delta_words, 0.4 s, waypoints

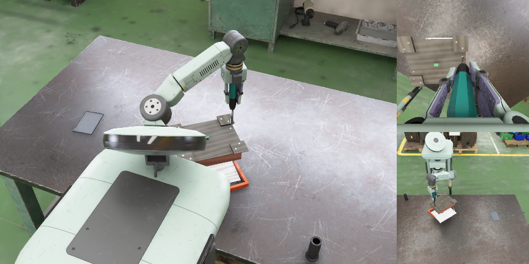R 117 1104 1350, 0 100 -1, 97 0 25, 27. Base. Camera 1448, -1 69 73, 100 1 0

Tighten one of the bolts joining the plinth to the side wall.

R left 5 up 1 away 1 cw 50 close 27
